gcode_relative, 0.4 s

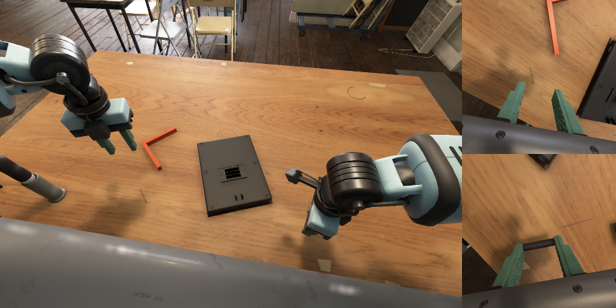R 354 -157 75, 0 0 -100, 95 -31 0, 44. L 427 320 184, 0 0 -100, 36 -93 0, 40. Base. Head 9 54. Camera 178 11 560, 58 9 -81, 16 -99 0

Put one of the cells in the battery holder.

T1 G91 G1 X36.7 Y57.0 Z14.0 A0.0 B-0.2 C-13.5 S34.2
